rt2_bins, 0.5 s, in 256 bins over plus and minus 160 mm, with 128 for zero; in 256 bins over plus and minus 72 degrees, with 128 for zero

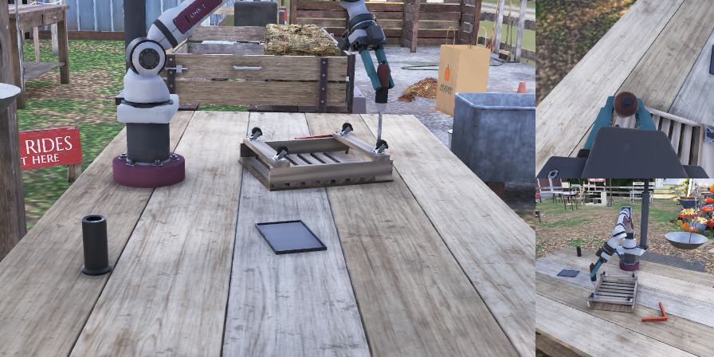R 553 42 231, 29 -50 -82, -86 -50 0, 29. Camera 271 -1607 475, 1 96 -28, 100 0 2

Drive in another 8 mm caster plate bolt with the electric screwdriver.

0 128 127 124 128 128 128 255
